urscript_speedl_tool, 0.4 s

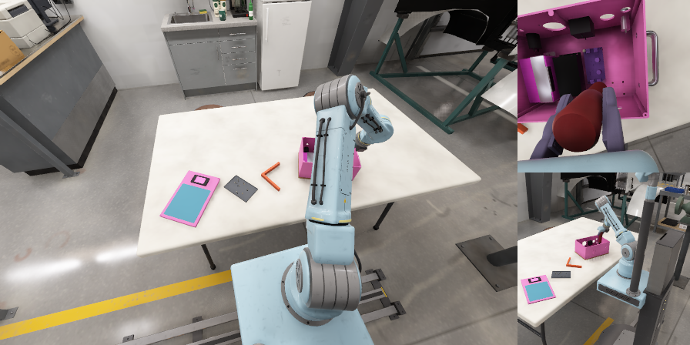R 428 611 644, -1 89 46, 100 4 -4, 34. Base. Camera 1567, 0 78 63, 100 0 0

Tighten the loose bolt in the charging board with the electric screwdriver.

speedl(in_tool([0.006, 0.001, -0.014, 0.00, 0.00, 0.00]), a=5)
rq_move(255)
set_base([0.000, 0.000, 0.000])
